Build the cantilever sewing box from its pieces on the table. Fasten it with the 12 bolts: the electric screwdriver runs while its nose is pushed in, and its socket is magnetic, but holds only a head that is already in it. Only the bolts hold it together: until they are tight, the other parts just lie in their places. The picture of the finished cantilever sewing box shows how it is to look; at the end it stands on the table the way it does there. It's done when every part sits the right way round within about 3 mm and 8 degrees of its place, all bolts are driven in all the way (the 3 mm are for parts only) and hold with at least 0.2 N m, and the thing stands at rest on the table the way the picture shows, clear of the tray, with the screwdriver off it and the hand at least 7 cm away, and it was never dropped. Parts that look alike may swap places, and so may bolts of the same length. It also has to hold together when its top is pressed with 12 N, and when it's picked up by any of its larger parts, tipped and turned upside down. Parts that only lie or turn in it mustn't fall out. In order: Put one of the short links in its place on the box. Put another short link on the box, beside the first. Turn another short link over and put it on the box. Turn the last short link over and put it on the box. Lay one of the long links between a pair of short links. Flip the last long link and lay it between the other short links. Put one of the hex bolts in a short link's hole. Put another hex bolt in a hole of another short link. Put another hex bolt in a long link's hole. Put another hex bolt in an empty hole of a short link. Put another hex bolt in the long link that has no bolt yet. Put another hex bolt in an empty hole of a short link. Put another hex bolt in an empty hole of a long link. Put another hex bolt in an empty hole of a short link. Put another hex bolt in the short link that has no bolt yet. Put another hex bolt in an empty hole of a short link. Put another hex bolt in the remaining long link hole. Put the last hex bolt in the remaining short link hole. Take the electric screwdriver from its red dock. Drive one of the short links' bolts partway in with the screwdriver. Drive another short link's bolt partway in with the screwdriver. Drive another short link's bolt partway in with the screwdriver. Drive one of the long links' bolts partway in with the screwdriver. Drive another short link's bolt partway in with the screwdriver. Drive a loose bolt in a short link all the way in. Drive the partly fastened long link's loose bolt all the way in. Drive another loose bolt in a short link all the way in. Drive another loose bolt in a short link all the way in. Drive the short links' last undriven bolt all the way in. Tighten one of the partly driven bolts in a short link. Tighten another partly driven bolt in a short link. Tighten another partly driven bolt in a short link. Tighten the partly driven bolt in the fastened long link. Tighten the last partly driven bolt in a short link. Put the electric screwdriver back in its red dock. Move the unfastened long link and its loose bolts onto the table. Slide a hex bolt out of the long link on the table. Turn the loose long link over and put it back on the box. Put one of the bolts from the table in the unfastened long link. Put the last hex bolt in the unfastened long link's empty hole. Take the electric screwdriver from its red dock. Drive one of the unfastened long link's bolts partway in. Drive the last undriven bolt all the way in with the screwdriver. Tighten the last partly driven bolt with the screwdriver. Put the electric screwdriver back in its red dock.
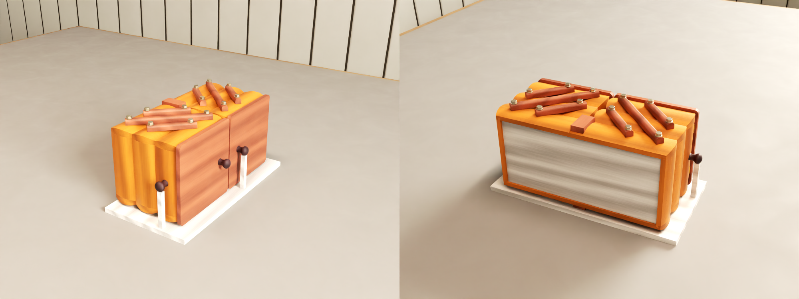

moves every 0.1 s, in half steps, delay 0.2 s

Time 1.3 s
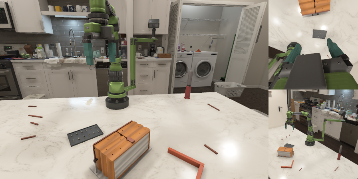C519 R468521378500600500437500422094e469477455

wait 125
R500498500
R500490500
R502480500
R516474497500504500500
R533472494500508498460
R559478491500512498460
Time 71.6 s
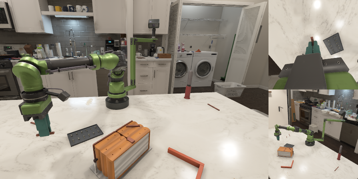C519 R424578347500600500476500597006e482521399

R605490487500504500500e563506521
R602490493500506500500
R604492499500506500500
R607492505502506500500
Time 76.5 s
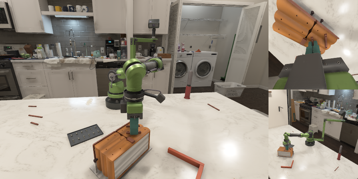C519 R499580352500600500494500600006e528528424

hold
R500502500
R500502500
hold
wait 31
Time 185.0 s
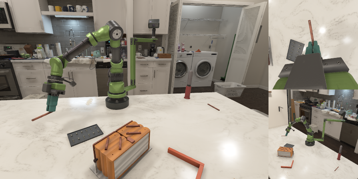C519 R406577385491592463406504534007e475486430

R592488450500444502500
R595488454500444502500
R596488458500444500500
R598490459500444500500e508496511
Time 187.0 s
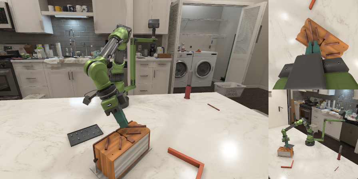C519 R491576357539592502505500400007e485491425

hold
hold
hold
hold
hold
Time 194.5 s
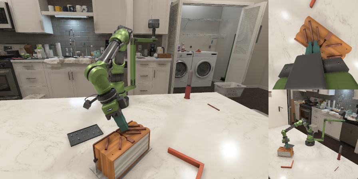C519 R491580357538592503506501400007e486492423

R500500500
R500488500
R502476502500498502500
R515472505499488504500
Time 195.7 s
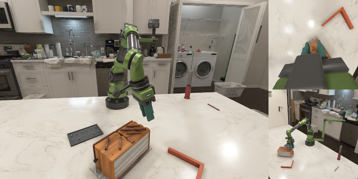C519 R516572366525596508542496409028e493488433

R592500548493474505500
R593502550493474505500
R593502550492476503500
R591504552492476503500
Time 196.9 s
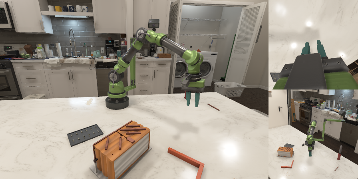C519 R577576403512599500586490449028e515493451

R578512567492478499500
R576514571492478499500
R574516572492478499500
R575518574490476500500
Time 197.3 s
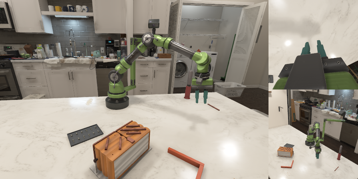C519 R594579417512599496593488465028e523499457

R573518574491476498500
R571520576491476498500
R569522577491476498500
R568522579491476498500e535552536
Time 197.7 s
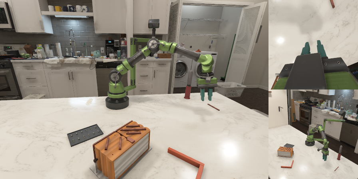C519 R610583434513599491598486484028e531507463

R565522577491476496500
R559528578491474496500
R555534575491474496500
R550538570491474496500
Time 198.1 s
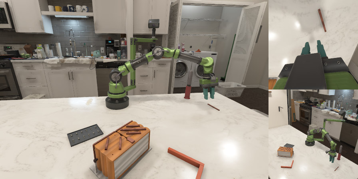C519 R623587449517598488599483501028e537516469

R542540559491474496500
R527538538493480495500
R516532519495484495500
R507518507
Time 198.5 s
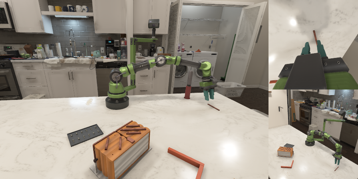C519 R632596463522596485596482521028e543530474

hold
R500500500
hold
hold
hold
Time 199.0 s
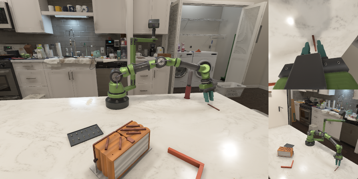C519 R634599465524596485595480526028e543532476

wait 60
R500502500500500500487
R502510500498502498500
R506518499493504497500
R508520499491504498500
R510520500492504499500
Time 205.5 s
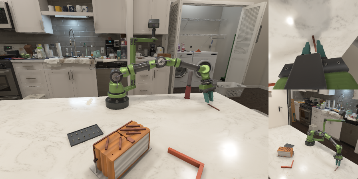C519 R634601464525595482595480525015e543533476

R508516501
R504514501
R502508500500500498500
R500508502
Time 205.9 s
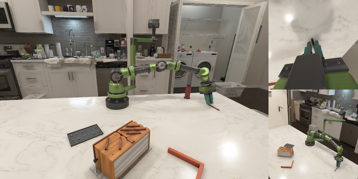C519 R636604464525594478595481524015e545539477

hold
R500504502
hold
R500502500500500500485
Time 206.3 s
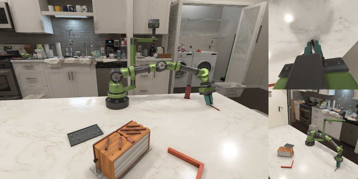C519 R636606465525594478595480524015e545539477

hold
hold
hold
hold
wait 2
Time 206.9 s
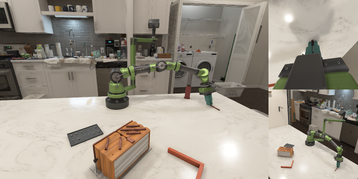C519 R636606465525594478595480524007e545539477

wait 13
R500498500
R500488500
R497478496500504500500
R488468490498516502500
R474466478499528504500
R450468460499540506500
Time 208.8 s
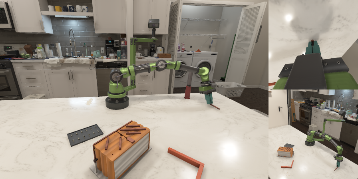C519 R635603464524594477596480521007e544538477

R429474444501550506500
R419480436501552506500e475434509
R416488432501548508500
R416492430501546508500
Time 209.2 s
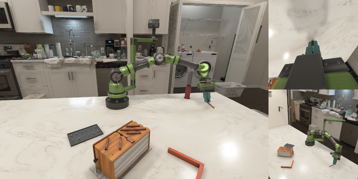C519 R623596455513595472598484490007e541527478

R414494433501546506500
R415496434501546506500
R417496434501544506500
R417500434503544506500
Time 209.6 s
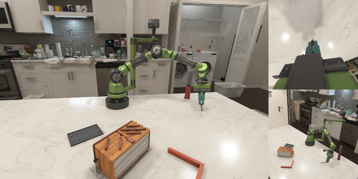C519 R603595438497596471587489453007e535513477

R417502434505544505500e490482481
R419508434505546505500
R421512433503546506500
R422516433503546506500
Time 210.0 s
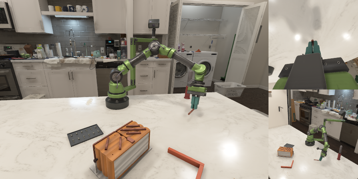C519 R587595425486596476570493429007e532509474

R423518435505548503500
R428524442507548503500
R441526454505544503500
R462526472502532502500
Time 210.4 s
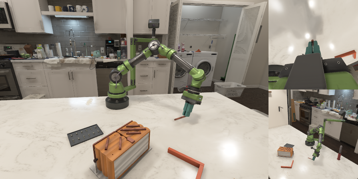C519 R568599410475596488536498407007e532508464

R484524489502520500500
R495520497
R500516498
hold
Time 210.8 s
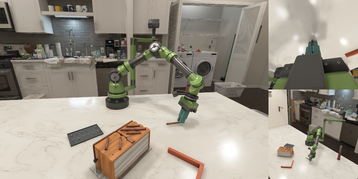C519 R563605406473596495520500402007e533511460

hold
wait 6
R500502500
hold
hold
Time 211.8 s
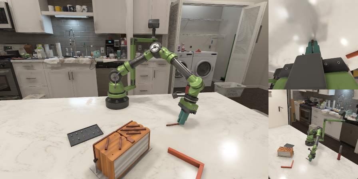C519 R563606406473596494520500402007e534511460

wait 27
R500500500500500500515
R500500500500500500513
hold
hold
hold
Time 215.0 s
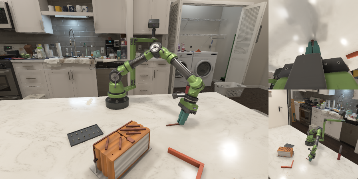C519 R563606406473596494520500402018e534511460

R500492500
R500482500500500500508
R502480500501500496500e493488505
R506486501503500485500
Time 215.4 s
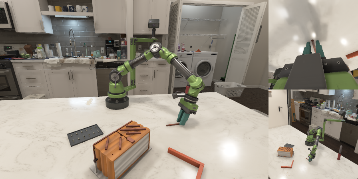C519 R563605406473596494520500402020e533511460

R511492502506500477500
R511498502507500470500
R511500502505498471500
R508498501504500479500
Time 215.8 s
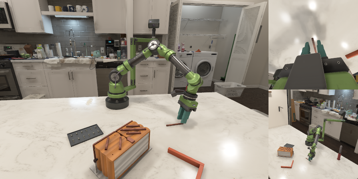C519 R564602406483598497520500402028e530507459

R504498501502500487500
hold
R498500500
hold
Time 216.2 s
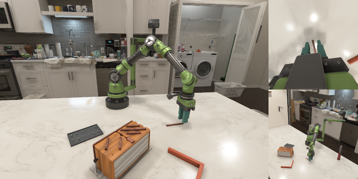C519 R566602406500600499520499402028e525501457

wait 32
R500500500500500500492
R503504493
R504512487502500500500
R503516483
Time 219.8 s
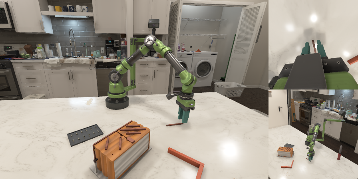C519 R566602406500600499521499402028e525501457

R505514483
R504514489
R500514502
R498508509
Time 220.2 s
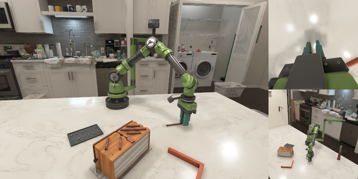C519 R566605403500600500521500402020e527504454

R496504513
R497506515
R497506515
R497506515
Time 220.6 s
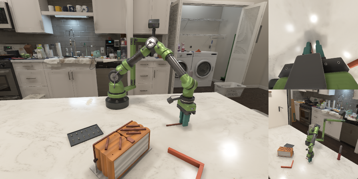C519 R566606404500600500521500402019e527504454

R496506513
R498496509
R499486506
R499488504
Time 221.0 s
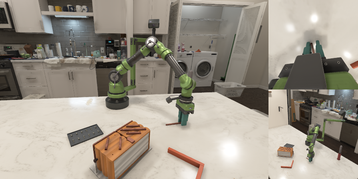C519 R565606407500600500521500402020e526503456

hold
hold
hold
R500500500
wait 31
R500500498
R502500491
R505500483
